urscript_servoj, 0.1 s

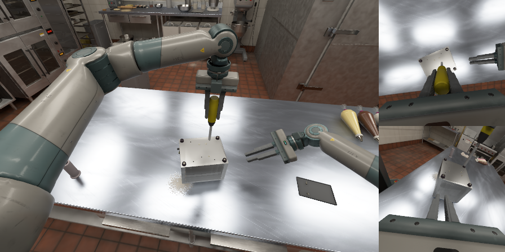R joints 53 49 -66 84 -56 66 -97, 593 -180 151, -12 83 -55, 95 26 19, 15. L joints 93 14 -82 88 -88 98 75, 619 -2 346, 1 0 -100, 0 -100 0, 32. Torso joints 771. Camera 138 11 741, 71 11 -69, 15 -99 0
servoj([0.9273, 0.8524, -1.1603, 1.4666, -0.9712, 1.1488, -1.6930]) # right
rq_move(225) # right
servoj([1.6272, 0.2464, -1.4338, 1.5421, -1.5283, 1.7175, 1.3021]) # left
rq_move(191) # left
set_torso([0.771])

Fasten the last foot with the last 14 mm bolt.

servoj([1.0231, 0.8996, -1.2432, 1.4639, -1.1709, 1.2455, -1.8217]) # right
servoj([1.6651, 0.2293, -1.4080, 1.5754, -1.4813, 1.7507, 1.3607]) # left
rq_move(210) # left
set_torso([0.770])
